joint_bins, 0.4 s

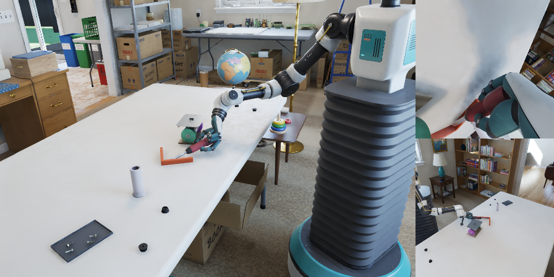R joints 13 35 80 71 -51 -157, 565 -421 46, 94 -13 -31, -8 81 -58, 23, tips 16 31 123, 23 68 125, 6 69 124, -10 43 56, -22 42 51. Torso joints 357. Base. Camera 1282 652 682, -52 -74 -43, -81 59 -4

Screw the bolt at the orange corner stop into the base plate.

130 127 126 128 127 127 21 128 128 128 128 128 128 128 128 128 128 128 128 128 128 128 128 128 128 128
